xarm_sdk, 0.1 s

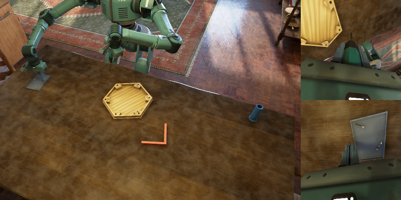R 537 -336 56, 4 7 -100, 15 -99 -7, 2. L 406 125 276, -16 -31 -94, -47 -81 35, 34. Base. Camera 1259 703 1111, -59 -24 -77, -38 92 0
right.set_servo_cartesian([537.3, -336.2, 56.3, -176.2, -3.0, 8.5])
right.set_gripper_position(13)
left.set_servo_cartesian([406.2, 125.3, 276.1, 159.7, -0.8, -30.1])
left.set_gripper_position(260)
base.move(0.0, 0.0, 0.0)

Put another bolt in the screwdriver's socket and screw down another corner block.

right.set_servo_cartesian([518.4, -292.5, 67.9, -171.1, -8.2, 14.5])
right.set_gripper_position(0)
left.set_servo_cartesian([405.9, 125.3, 277.2, 159.7, -0.8, -30.1])
left.set_gripper_position(0)
base.move(0.0, 0.2, 0.0)
